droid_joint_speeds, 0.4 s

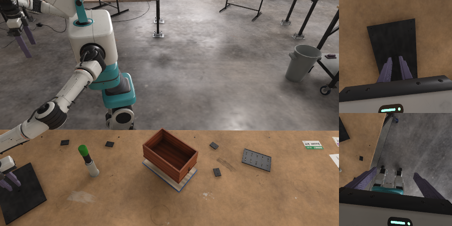R joints 105 15 -66 95 -71 116 -92, 371 -37 1180, -1 0 -100, -1 -100 0, 128. L joints 76 59 -95 55 -86 72 -70, 506 537 821, 0 0 -100, -91 -41 0, 24. Torso joints 394. Base. Camera -49 1139 1767, -20 -66 -72, -96 27 2

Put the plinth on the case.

[0.00, 0.00, 0.00, 0.00, 0.00, 0.00, 0.00, 0.00, -0.01, -0.02, 0.00, -0.03, 0.01, -0.01, -0.01, 0.81, 0.000, 0.000, 0.000, 0.000]
